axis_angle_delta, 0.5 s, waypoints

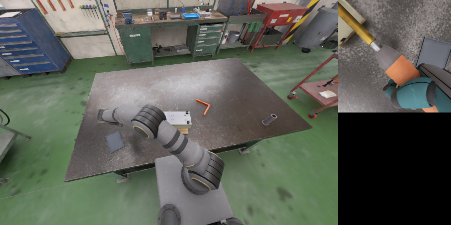R 488 365 908, 86 -17 -48, -45 19 -87, 0, tips 30 55 85, 17 30 59, 5 29 59. Base. Camera 12 146 1543, 58 -12 -80, -20 -98 0

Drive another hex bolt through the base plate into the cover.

position: -0.1 -0.2 -1.5; rotation: -0.98 0.21 -0.01 6.3; thumb: -0.2 0.3 -0.1; index: 0.1 0.8 -1.4; middle: 0.0 1.0 -1.3
base: 0.0 0.0 0.0
